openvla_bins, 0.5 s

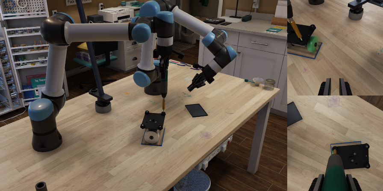R 103 -110 1371, 2 89 45, -27 43 -86, 35. L 272 -48 1549, -71 66 27, -7 -44 90, 13. Camera 855, -2 -89 -45

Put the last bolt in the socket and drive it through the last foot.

128 133 130 128 128 128 75 128 128 128 128 128 128 39
